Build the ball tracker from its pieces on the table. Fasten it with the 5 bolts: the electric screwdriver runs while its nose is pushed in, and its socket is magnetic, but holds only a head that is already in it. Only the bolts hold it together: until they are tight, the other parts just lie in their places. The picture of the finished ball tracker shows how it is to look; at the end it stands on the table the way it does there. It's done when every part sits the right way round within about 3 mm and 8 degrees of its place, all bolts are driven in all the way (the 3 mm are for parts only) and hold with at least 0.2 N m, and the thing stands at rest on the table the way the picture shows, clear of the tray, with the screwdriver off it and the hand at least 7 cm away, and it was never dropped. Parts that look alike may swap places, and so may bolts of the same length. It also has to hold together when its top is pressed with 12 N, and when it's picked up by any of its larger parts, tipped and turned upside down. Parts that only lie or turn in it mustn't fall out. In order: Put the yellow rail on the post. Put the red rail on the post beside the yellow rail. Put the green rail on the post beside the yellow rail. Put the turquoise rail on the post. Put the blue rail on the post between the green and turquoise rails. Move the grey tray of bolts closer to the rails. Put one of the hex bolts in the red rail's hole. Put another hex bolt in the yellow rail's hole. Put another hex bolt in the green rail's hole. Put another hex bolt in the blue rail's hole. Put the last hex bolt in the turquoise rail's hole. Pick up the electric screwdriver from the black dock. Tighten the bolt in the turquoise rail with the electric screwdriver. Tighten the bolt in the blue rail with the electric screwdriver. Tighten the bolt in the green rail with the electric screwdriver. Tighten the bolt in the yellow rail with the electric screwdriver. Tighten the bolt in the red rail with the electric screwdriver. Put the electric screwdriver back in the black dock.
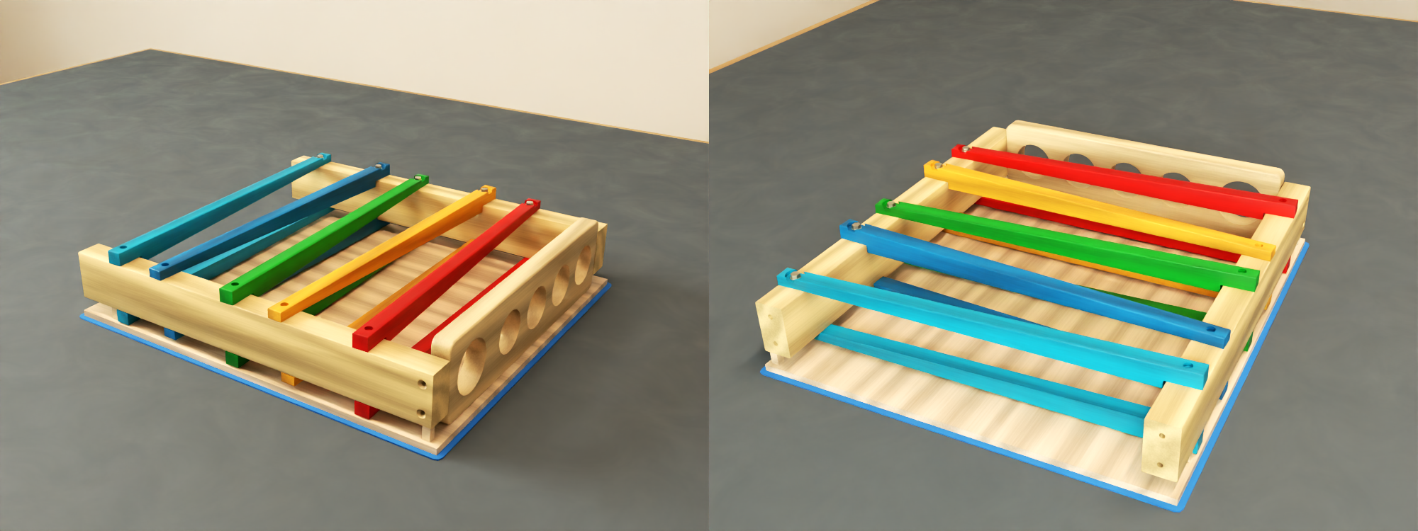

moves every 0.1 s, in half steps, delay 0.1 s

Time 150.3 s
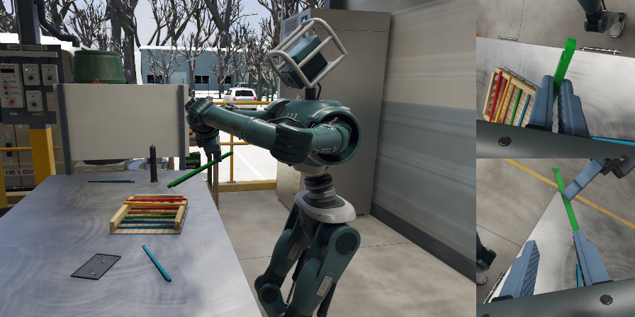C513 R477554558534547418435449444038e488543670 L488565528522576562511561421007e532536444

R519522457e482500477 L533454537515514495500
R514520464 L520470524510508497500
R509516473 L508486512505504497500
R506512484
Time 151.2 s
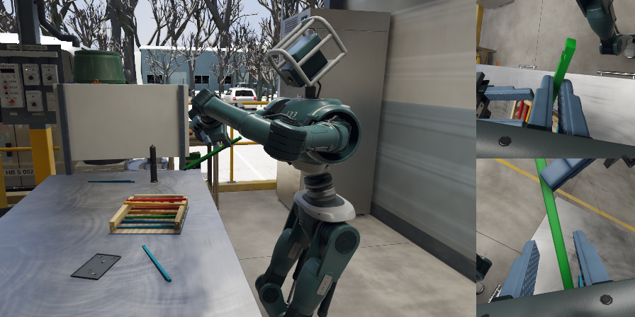C513 R481559549534546418435449444038e483544664 L494556535531568566506568427007e529534446

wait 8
R502502495
R504506489498500501500
R507510481
R509512478498500501488
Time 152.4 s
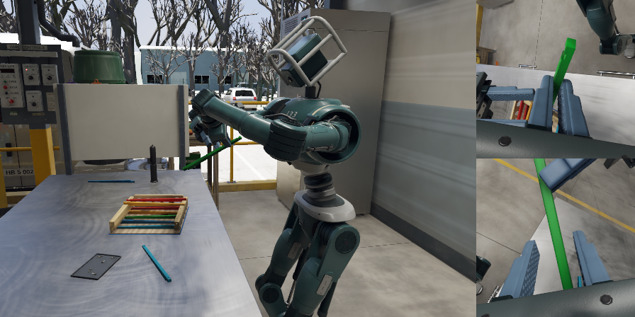C513 R481560547534546418435448444038e483544663 L494556535531568566506568427007e529534446

R510512475
R509512478
R508508485
R505504491
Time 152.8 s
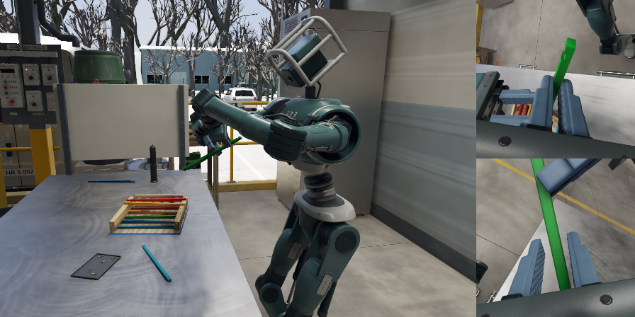C513 R483563542534545418435448445026e481545660 L494556535531568566506568427007e529534446

hold
hold
R500500500501500502474
hold
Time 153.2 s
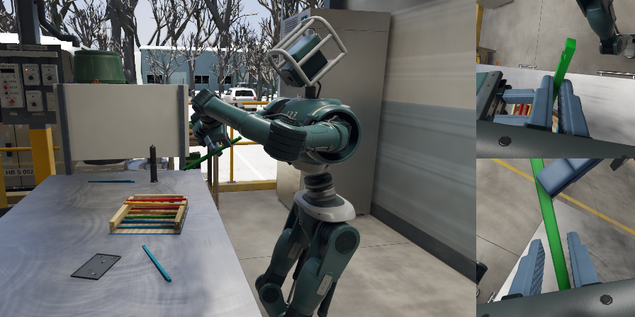C513 R484563542534545418435448445026e481546659 L494556535531568566506568427007e529534446

R500500500500500500500
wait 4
L500500500501500502500
hold
hold
hold
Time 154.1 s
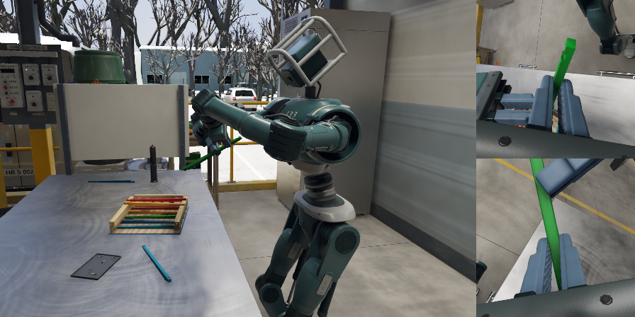C513 R484563542534546418435448444010e481545659 L494556535531568566506568427007e529534446

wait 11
L500500500500500500527
hold
hold
hold
hold
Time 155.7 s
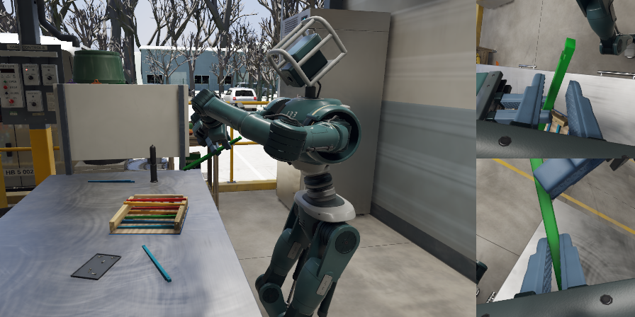C513 R484563542534546418435448445010e481545659 L494556535531568566506568427029e529534446

hold
L500498500
L497494495
L493486486
R499498503 L486472471
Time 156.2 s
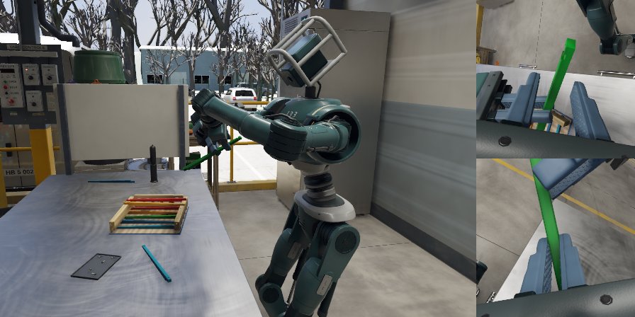C513 R484563542534546418435448445010e481545659 L494555535531568566506568427034e529534446

R498496505 L482456458
R494498510500502500500 L477446449
R488502512501506497500 L475444443498500501500
R478510519504512494500 L475450439494496505500
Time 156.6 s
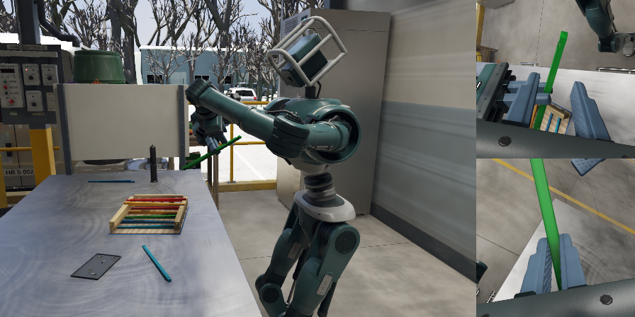C513 R483562543533546417435448445010e481545660 L490547527530568567506568427034e530532445

R468520526505520491500 L478456440489494510500e513468496
R460530533506528488500 L485470441483492515500
R453534536507534488500 L488484443476488520500
R451536537507534488500 L491494444474486524500
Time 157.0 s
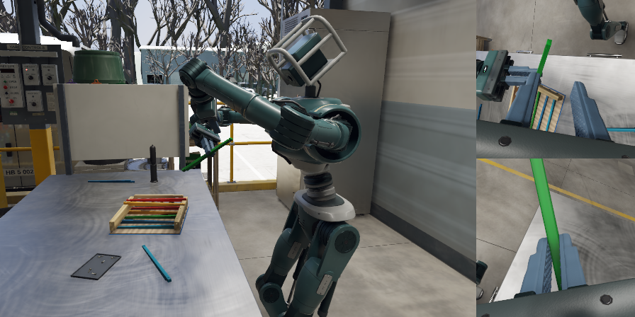C513 R477566548525546415425454453010e485545665 L486538514523575562505563423034e533526444

R452534534507534488500 L494496445472484525500
R454536533506534486500 L495498449474486524500
R450536535508536485500 L494498450473486522500
R448538536508536485500 L493496448473486522500
